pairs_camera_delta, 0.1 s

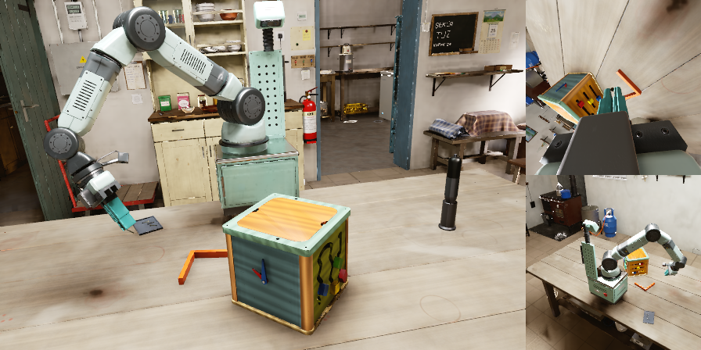R -319 113 836, 58 81 13, -60 31 74, 6. Camera 536, -6 -94 -33

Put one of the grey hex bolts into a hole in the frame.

position x=+36 y=-2 z=-42 rotation rx=-4.1 ry=-11.2 rz=-0.2 grip=-6
